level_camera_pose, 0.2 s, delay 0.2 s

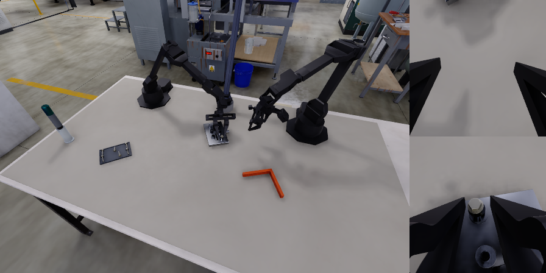R 70 691 701, 3 63 -77, -100 -1 -5, 22. L 211 625 698, -30 95 10, 33 1 94, 66. Camera 738, -1 71 71, 100 2 0
R517673425503563423400499495022 L553656425470595510533501594066

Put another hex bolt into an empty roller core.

R517669425502563423400497494023 L553656425470595510533500594066
